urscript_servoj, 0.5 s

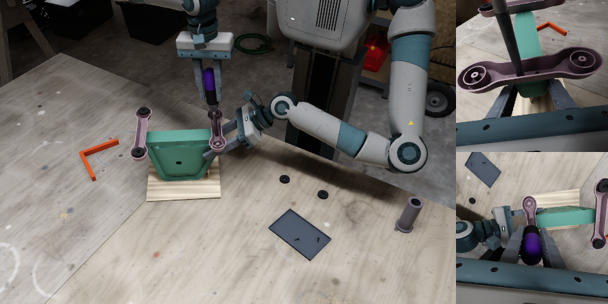R joints 93 31 -79 109 -82 96 -121, 548 -93 328, -1 8 -100, 36 -93 -8, 32. L joints 43 24 -72 119 -158 57 33, 545 -113 125, 48 -67 -57, -81 -58 0, 56. Torso joints 739. Base. Camera 1266 409 976, -61 -38 -70, -53 85 0
servoj([1.6243, 0.5414, -1.3832, 1.9081, -1.4292, 1.6792, -2.1192]) # right
rq_move(191) # right
servoj([0.7495, 0.4153, -1.2570, 2.0842, -2.7569, 1.0002, 0.5837]) # left
rq_move(143) # left
set_torso([0.739])
set_base([0.000, 0.000, 0.0000])

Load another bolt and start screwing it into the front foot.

servoj([1.6205, 0.5409, -1.3849, 1.9038, -1.4321, 1.6781, -2.1236]) # right
rq_move(255) # right
servoj([0.7415, 0.4086, -1.2552, 2.0929, -2.7710, 1.0170, 0.5930]) # left
rq_move(222) # left
set_base([0.000, 0.000, -0.0004])
